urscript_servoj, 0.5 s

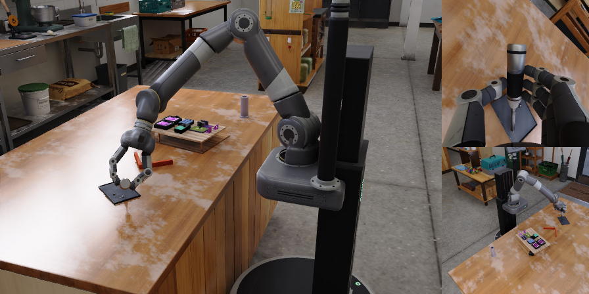R joints 19 29 44 112 18 37 -44, 552 314 88, 7 61 -79, 85 38 37, 28, tips 0 -27 176, 30 24 178, 0 24 177, -30 24 177. Torso joints 587. Base. Camera -206 1396 751, 34 -86 -39, -93 -36 -2
servoj([0.3313, 0.5120, 0.7662, 1.9524, 0.3097, 0.6493, -0.7594])
rq_move(209)
set_thumb([0.000, -0.027, 0.176])
set_index([0.030, 0.024, 0.178])
set_middle([0.000, 0.024, 0.177])
set_ring([-0.030, 0.024, 0.177])
set_torso([0.587])
set_base([0.000, 0.000, 0.0000])

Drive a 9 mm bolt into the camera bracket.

servoj([0.3635, 0.5302, 0.7520, 1.9176, 0.2781, 0.6997, -0.7958])
rq_move(234)
set_thumb([0.000, 0.000, 0.165])
set_index([0.030, 0.008, 0.173])
set_middle([0.000, 0.011, 0.173])
set_ring([-0.030, 0.009, 0.172])
set_base([0.000, 0.000, -0.0004])
